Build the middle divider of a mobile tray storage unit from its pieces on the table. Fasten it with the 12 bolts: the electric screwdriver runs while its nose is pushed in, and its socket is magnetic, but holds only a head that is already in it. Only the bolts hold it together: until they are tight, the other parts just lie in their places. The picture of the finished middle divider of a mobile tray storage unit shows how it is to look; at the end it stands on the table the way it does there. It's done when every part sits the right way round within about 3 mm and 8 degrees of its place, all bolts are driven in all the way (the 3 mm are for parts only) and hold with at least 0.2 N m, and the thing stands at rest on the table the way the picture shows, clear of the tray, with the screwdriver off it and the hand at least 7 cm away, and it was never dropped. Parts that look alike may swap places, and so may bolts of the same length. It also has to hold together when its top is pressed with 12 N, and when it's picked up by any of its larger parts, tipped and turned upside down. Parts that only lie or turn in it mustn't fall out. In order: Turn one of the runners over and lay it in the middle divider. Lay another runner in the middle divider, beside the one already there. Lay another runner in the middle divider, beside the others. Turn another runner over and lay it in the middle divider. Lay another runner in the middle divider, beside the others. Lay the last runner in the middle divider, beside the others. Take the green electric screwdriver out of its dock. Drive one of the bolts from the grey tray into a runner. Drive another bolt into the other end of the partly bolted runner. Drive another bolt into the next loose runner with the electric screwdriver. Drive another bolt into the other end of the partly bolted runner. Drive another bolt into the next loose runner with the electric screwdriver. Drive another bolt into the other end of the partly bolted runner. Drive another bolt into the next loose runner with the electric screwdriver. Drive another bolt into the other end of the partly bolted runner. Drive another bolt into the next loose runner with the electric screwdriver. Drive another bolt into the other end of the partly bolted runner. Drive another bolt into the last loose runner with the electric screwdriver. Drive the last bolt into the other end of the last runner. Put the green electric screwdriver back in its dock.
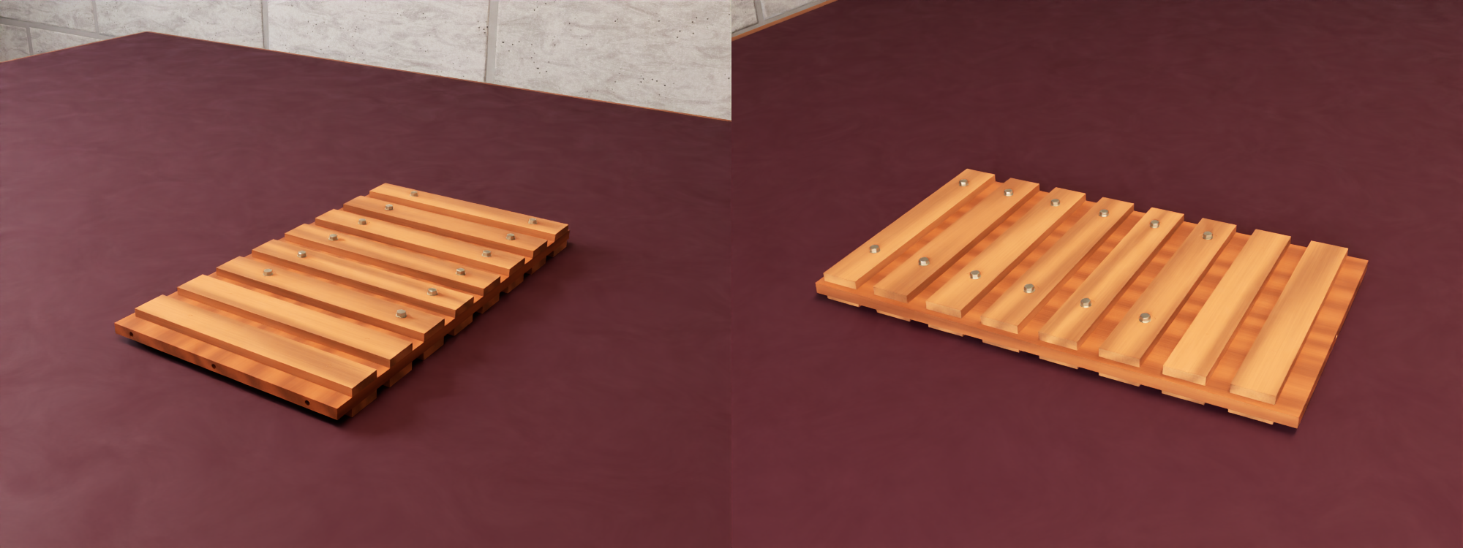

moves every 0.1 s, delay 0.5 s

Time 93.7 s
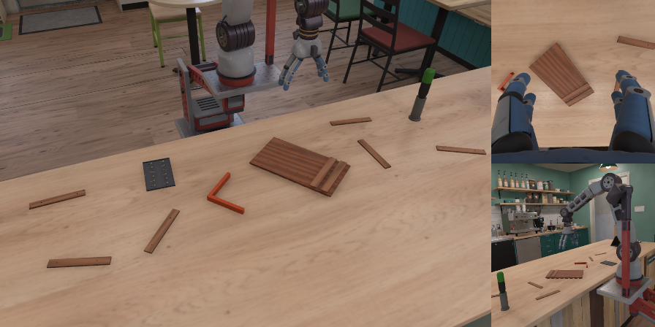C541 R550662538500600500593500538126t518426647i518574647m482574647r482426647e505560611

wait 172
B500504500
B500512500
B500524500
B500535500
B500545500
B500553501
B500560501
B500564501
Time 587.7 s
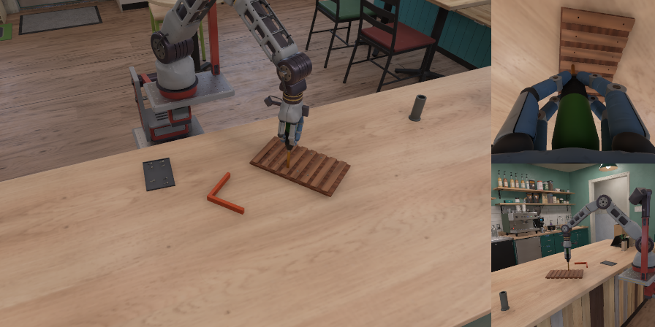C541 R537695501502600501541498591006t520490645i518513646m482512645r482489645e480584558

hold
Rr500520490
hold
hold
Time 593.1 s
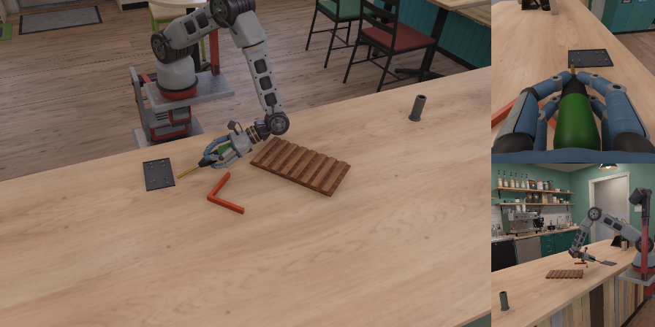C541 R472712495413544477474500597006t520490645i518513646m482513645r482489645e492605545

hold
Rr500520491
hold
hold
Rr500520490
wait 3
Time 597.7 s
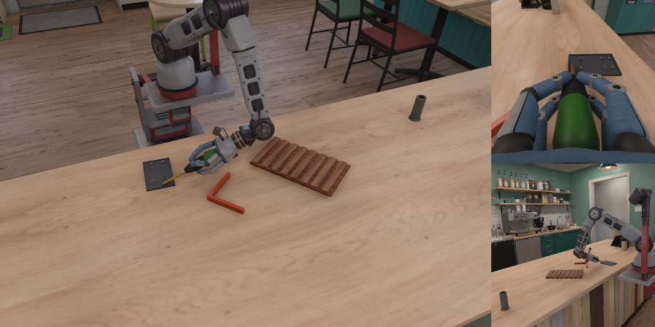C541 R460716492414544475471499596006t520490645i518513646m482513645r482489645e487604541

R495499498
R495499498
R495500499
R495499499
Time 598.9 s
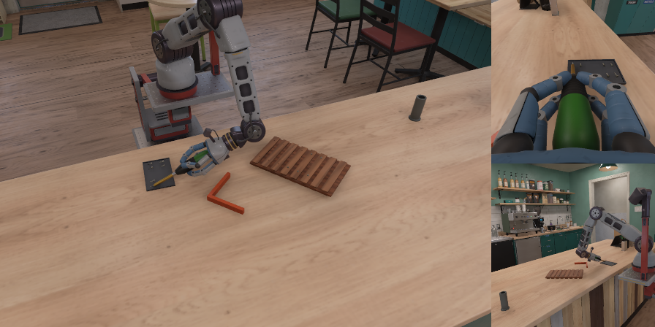C541 R453716490414544475472499596006t520490645i518513646m482513645r482489645e483603538

R498500499
R497499499
R497499499
R497499500
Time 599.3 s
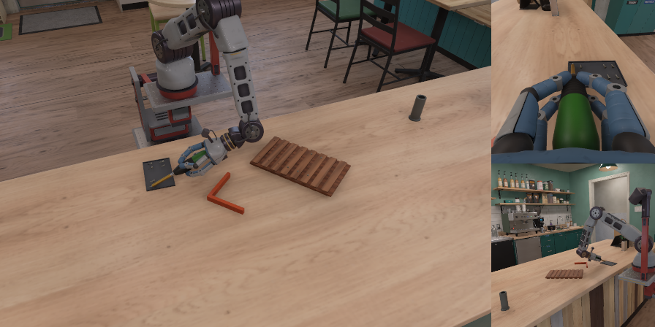C541 R451715489414544475472499596006t520490645i518513646m482513645r482489645e482603538

R500499500
hold
hold
R500500500
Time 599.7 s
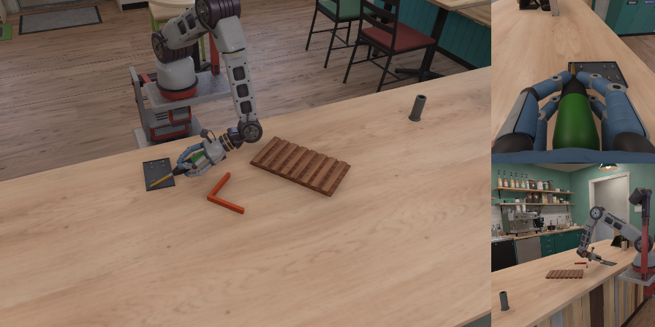C541 R450716489414544475472499596006t520490645i518513646m482513645r482489645e481603538

hold
hold
hold
R500499500
R499498500
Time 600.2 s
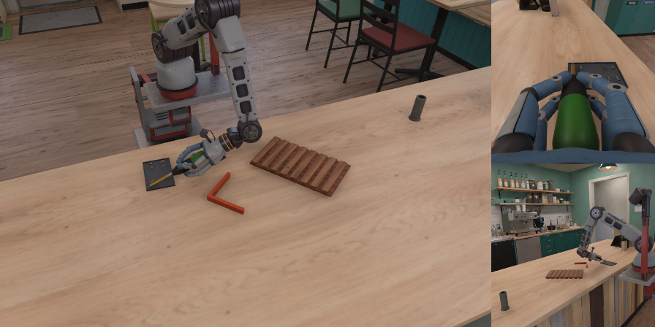C541 R450715489413543475472499596006t520490645i518513646m482513645r482489645e481603537

R499496500
R499496500
R500496500
R502497501
R505497502
R508498503
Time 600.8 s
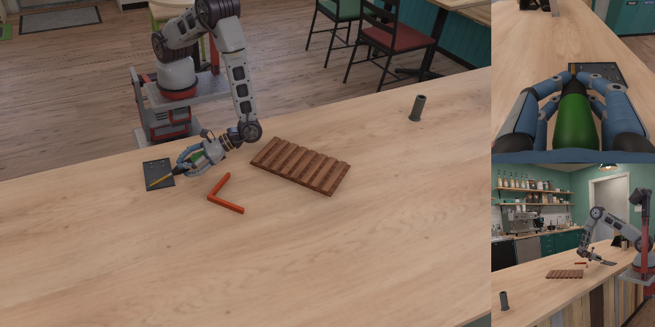C541 R450715489413543475472499596006t520490645i518513646m482513645r482489645e481603537

R510499503
R511500504
R508500503
R504500501
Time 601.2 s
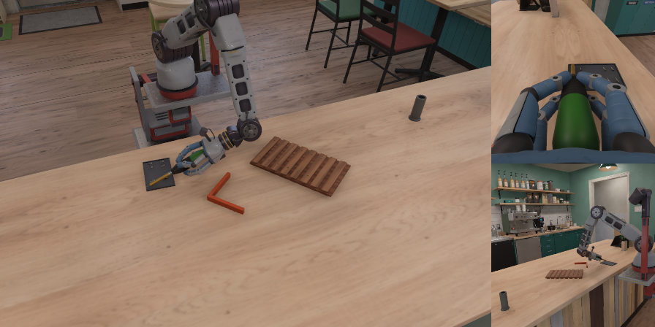C541 R450714489414544475472499596006t520490645i518513646m482513645r482489645e481602538

hold
hold
hold
hold
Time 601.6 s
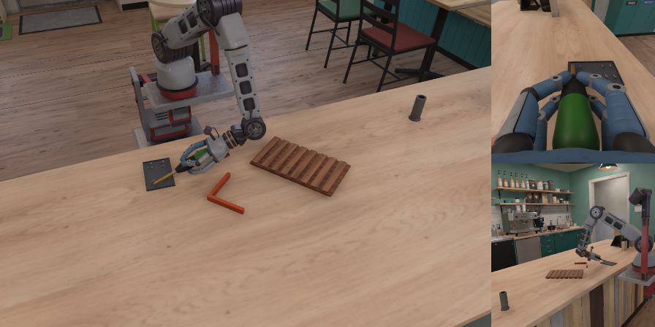C541 R454714491414544475472499596006t520490645i518513646m482513645r482489645e483602540

hold
hold
hold
hold
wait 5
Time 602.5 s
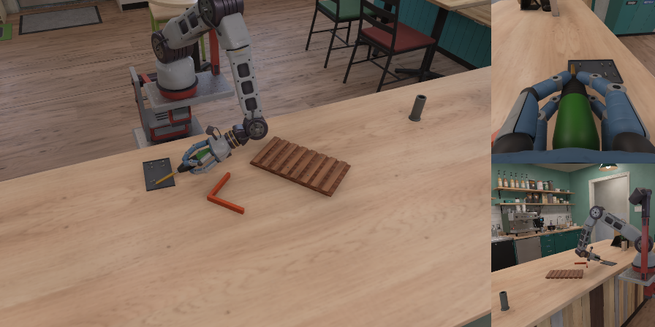C541 R455714491414544475472499596006t520490645i518513646m482513645r482489645e483602540

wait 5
Ri501478489
hold
hold
hold
R500498501
R501496501
R503492501
R505488501500500499500
R509485502500500497500i501478489
R516483505499501496500i501478489
R524481508499502494500i501478489
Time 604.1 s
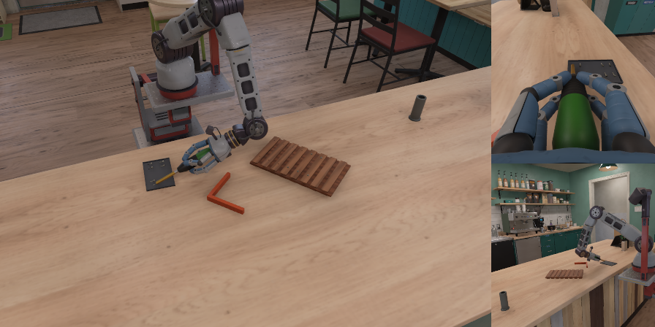C541 R455713491414544475472499596006t520490645i518513646m482513645r482489645e483602540

R533479511498502492500i501478489
R540478513498503489500i501478489
R545479514498504487500i501478489
R546478514497506485500i501478489
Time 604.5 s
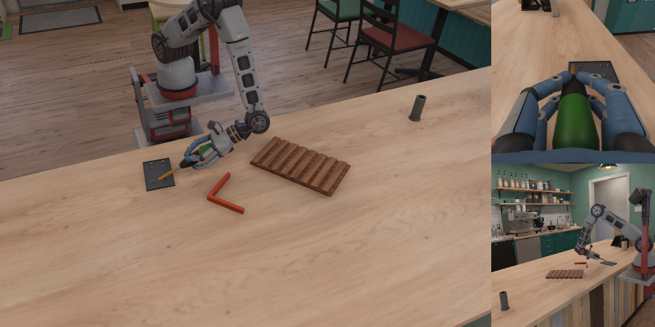C541 R458709492415546475472500596006t520490645i518513646m482513645r482489645e483598543

R546478514497507483500i501478489
R544479514498507482500i501478489
R542481514498507482500i501478489
R540483513498508482500i501478489m501479490
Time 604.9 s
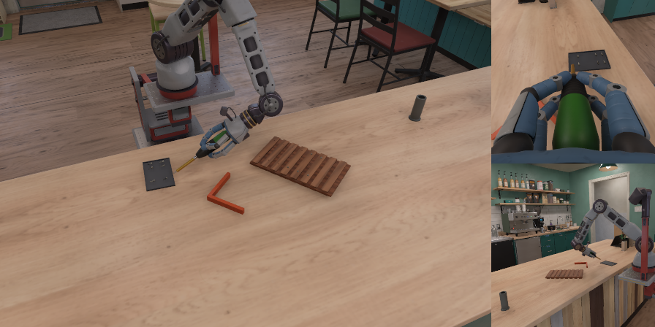C541 R473700497421556477476506597006t520490645i518513646m482513645r482489645e483591551

R538485512499509482500i501478489m501479490
R537487511499509482500i501478489m501479490
R536487511500509482500i501478489
R535488511500510482500i501478489r501521490
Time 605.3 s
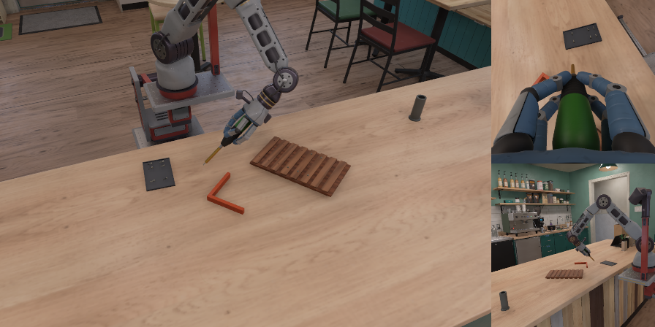C541 R492692503435573481487514598006t520490645i518513646m482513645r482489645e482584561

R535490511501510483500i501478489r501521490
R537492511502510483500i501478489r501521490
R539495512502511483500i501478489r501521490
R541497513502511483500i501478489r501521490
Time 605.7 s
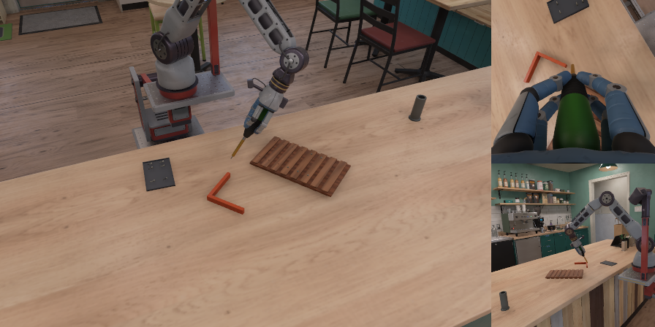C541 R509687509453587486504517598006t521490645i518513646m482513645r482489645e480579567

R543500514503510484500i501478489r501521490
R543501513503509486500r501521490
R538504511503507489500m501480490r501521490
R531505509502505492500m501480490r501521490
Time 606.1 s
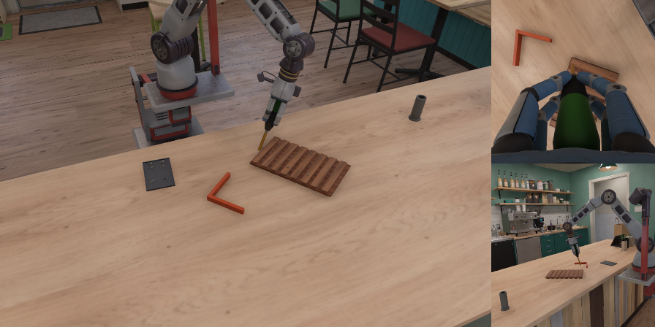C541 R525683514475596493522512597006t521490645i518513646m482512645r482489645e478576570

R522507507501503494500m501480490r501521490
R514507505501502496500m501480490r501521490
R509507502501502497500m501480490r501521490
R506506501m501480490r501521490
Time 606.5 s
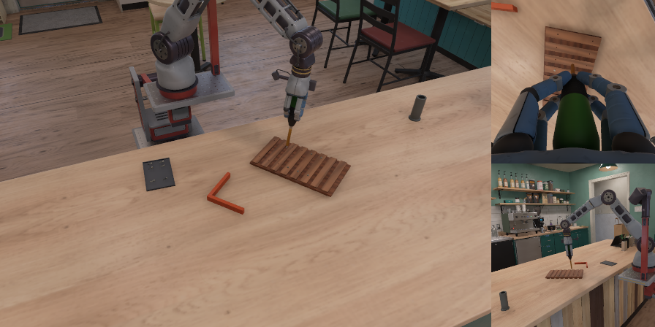C541 R543684520495600499536503593006t521490645i518513646m482512645r482489645e480577571

Rm501480490r501521490
Ri501478489m501480489
Ri501478489m501480489
Rm501480490r501521490
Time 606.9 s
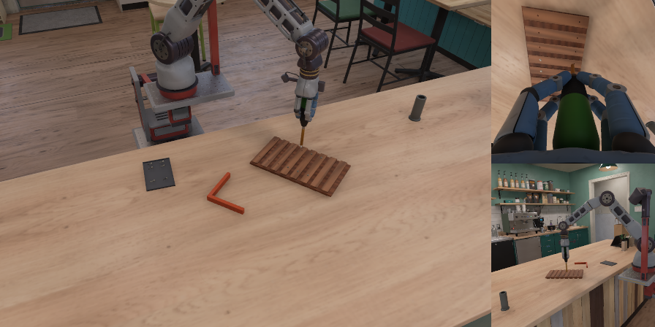C541 R552687523502600501540498591006t521490645i518513646m482512645r482489645e483579571

Rm501480490r501521490
Rm501480490r501521490
Rm501480490r501521490
Rm501480490r501521490
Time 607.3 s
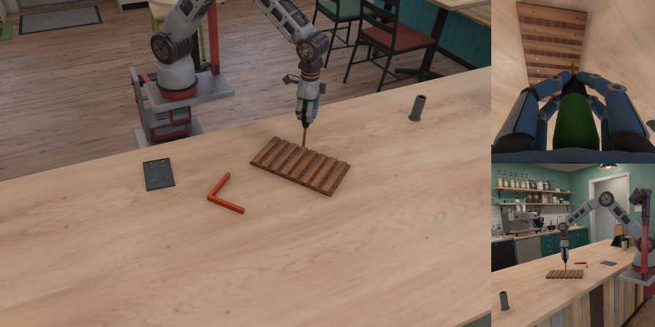C541 R553688523503600502541497591006t521490645i518513646m482512645r482489645e484580570

Rm501480490r501521490
R499499501i501478490m501480490r501521490
R499500501i501478490m501480490r501521490
R498501501m501480490r501521490
Ri501478489m501480489r501521489
R499501501i501478489m501480489r501521489
R500501500i501478489m501480489r501521489
R500502500i501478490m501480490r501521490
R500502500i501478489m501480490r501521490
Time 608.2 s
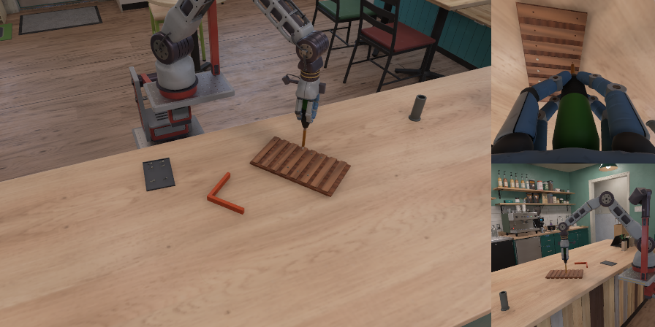C541 R553688523503600501541497591006t521490645i518513646m482512645r482489645e484580570

R500502500i501478489m501480490r501521490
R500501500i501478490m501480490r501521490
R500501500i501478490m501480490r501521490
R500502500i501478490m501480490r501521490
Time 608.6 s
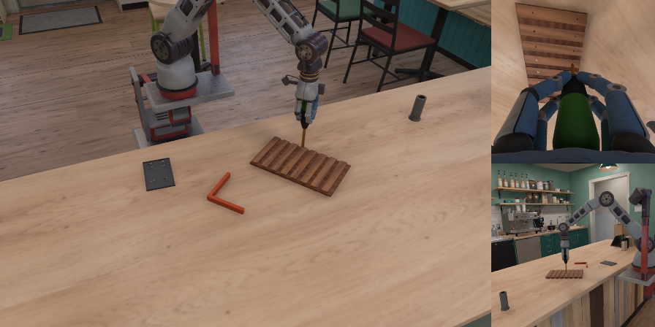C541 R552689524503600502541497591006t521490645i518513646m482512645r482489645e484580570

R500499500i501478489m501480490r501521490
Ri501478489m501480490r501521490
Ri501478489m501480490r501521490
Ri501478489m501480490r501521490
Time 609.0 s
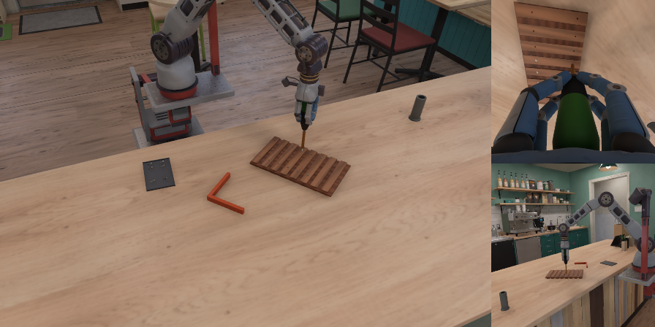C541 R552691524503600502541497591006t521490645i518513646m482512645r482489645e485580570

Ri501478489m501480490r501521490
Ri501478489m501480490r501521490
Ri501478489m501480490r501521490
Ri501478489m501480490r501521490
Ri501478489m501480490r501521490
R499499499i501478489m501480490r501521490
R499500499i501478489m501480490r501521490
R501500499i501478489m501480490r501521490
R502500500i501478489m501480490r501521490
R502500501i501478489m501480489r501521489
Ri501478489m501480489r501521489
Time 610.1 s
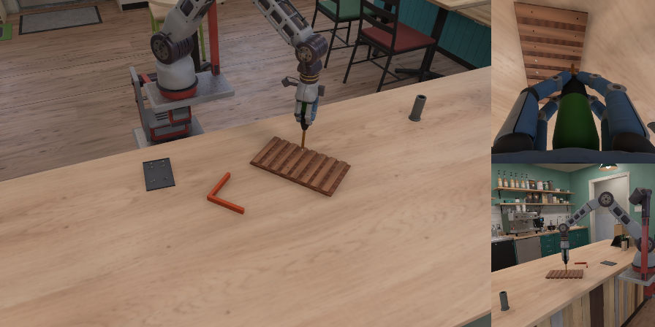C541 R552691524503600502541497591006t521490645i518513646m482512645r482489645e485580570

R500500502i501478489m501480489r501521489
R499500502i501478489m501480489r501521489
R499500501i501478489m501480490r501521490
R498500500i501478489m501480490r501521490
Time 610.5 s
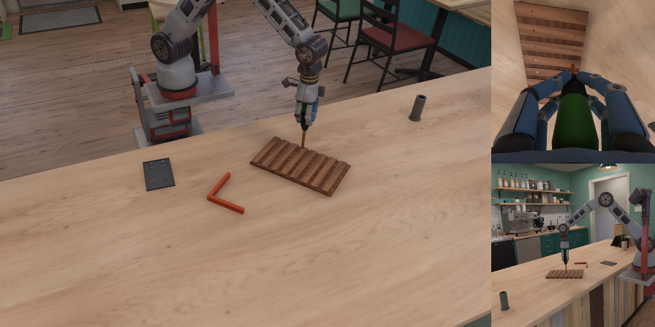C541 R552691523503600502541497591006t521490645i518513646m482512645r482488646e485581569

R498500499i501478489m501480490r501521490
R499500499t497512495i501478489m501480490r501521490
R500500499i501478489m501480490r501521490
R500500499i501478489m501480490r501521489
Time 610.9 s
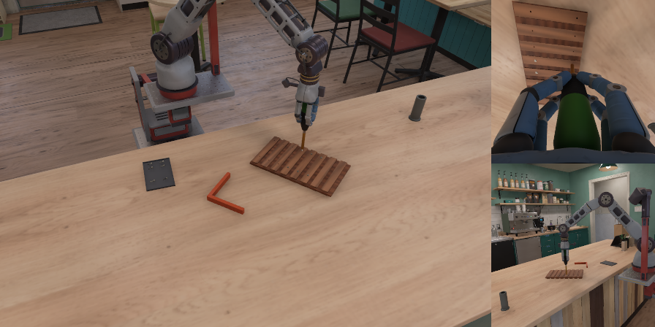C541 R552692524503600502541498591006t521490645i518513646m482512645r482489645e485581570

R501500500t497512494i501478489m501480490r501521489
Ri501478489m501480490r501521489
Ri501478489m501480490r501521489
Ri501478489m501480490r501521489
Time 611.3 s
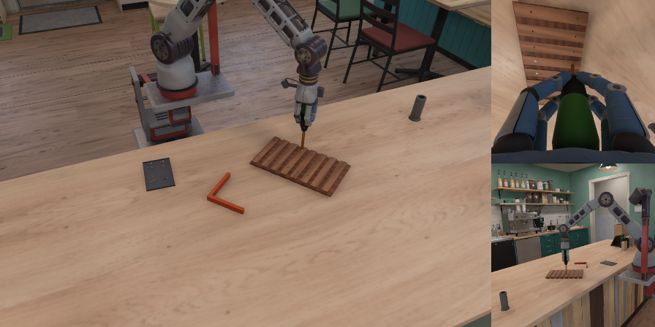C541 R552692524503600501541497591006t521490645i518513646m482512645r482489646e485581570

Ri501478489m501480490r501521489
Ri501478489m501480490r501521489
Ri501478489m501480490r501521489
R500501500i501478489m501480490r501521489
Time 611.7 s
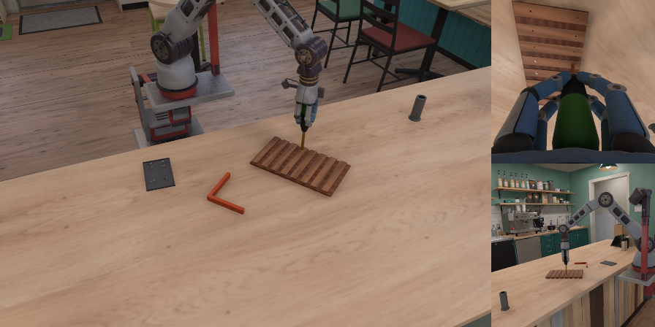C541 R552693524503600502541497591006t520490645i518513646m482512645r482488646e485581569

R500503500i501478489m501480490r501521489
R500505500i501478489m501480490r501521489
Ri501478489m501480490r501521489
Ri501478489m501480490r501521489
R500503500i501478489m501480490r501521489
R500504500i501478489m501480490r501521489
Ri501478489m501480490r501521489
Ri501478489m501480490r501521489
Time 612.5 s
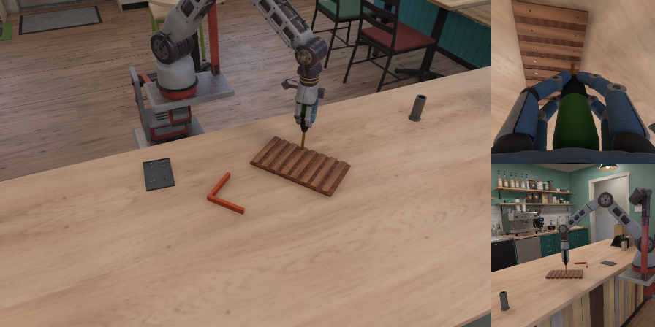C541 R552693524503600502541497591006t520490645i518513646m482512645r482489645e486581569

R499504500i501478489m501480490r501521489
Ri501478489m501480490r501521489
R500504500i501478489m501480490r501521489
R500504501i501478489m501480490r501521489
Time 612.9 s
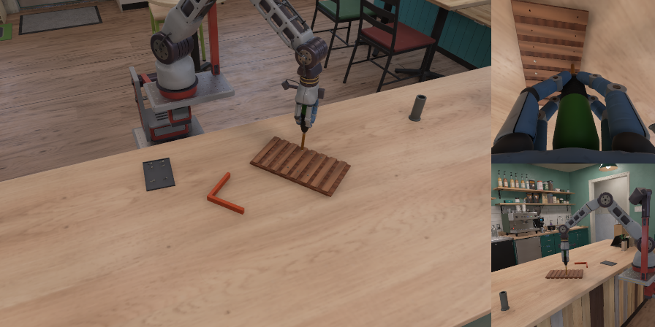C541 R552693523503600502541497591006t520490645i518513646m482512645r482489645e486581569

Ri501478489m501480490r501521489
R500504500i501478489m501480490r501521489
Ri501478490m501480490r501521490
Ri501478490m501480490r501521490
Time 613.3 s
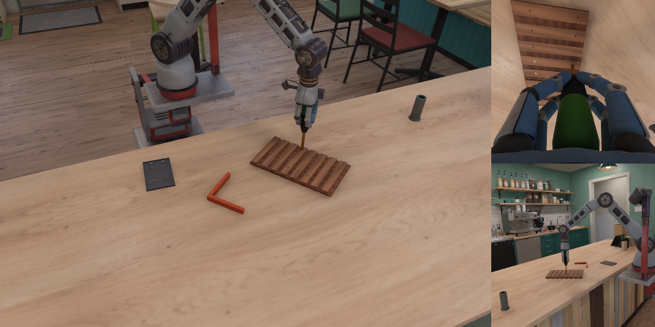C541 R552694523503600502541497591006t520490645i518513646m482512645r482489645e486581569

R499504500i501478489m501480490r501521489
R499505500i501478489m501480490r501521489
Ri501478489m501480490r501521489
Ri501479490m501480490r501521490
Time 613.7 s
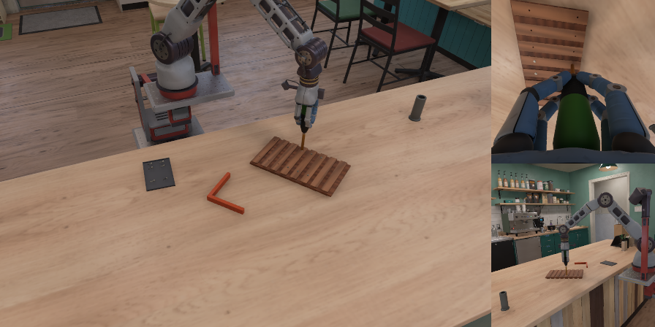C541 R552694524503600502541497591006t520490645i518513646m482512645r482489645e486582569

Ri501479490m501480490r501521490
Ri501478489m501480490r501521489
Ri501478489m501480490r501521489
R500505500i501478489m501480490r501521489
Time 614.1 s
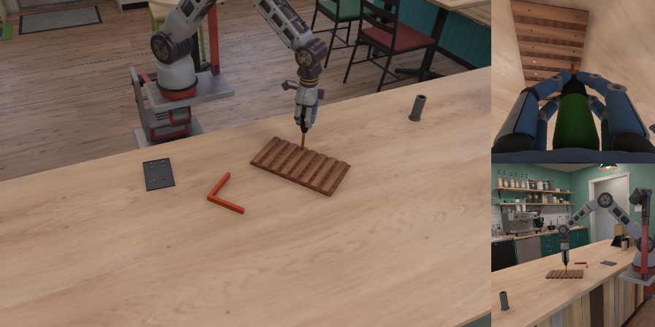C541 R552694524503600502541497591006t520490645i518513646m482512645r482489645e486582569

Ri501479490m501480490r501521490
Ri501479490m501480490r501521490
Ri501479490m501480490r501521490
Ri501478489m501480490r501521489
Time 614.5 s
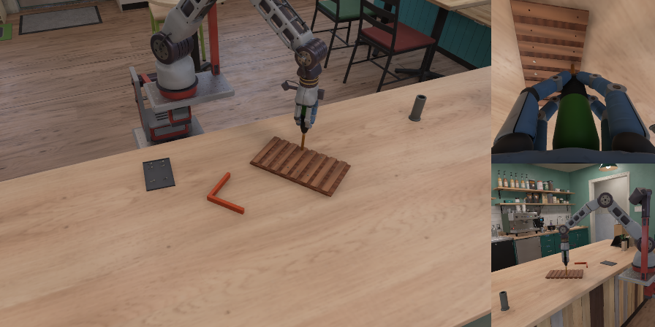C541 R552694524503600502541497591006t520490645i518513646m482512645r482489645e486582569

Ri501478489m501480490r501521489
R500505500i501479490m501480490r501521490
Ri501479490m501480490r501521490
Ri501479490m501480490r501521490
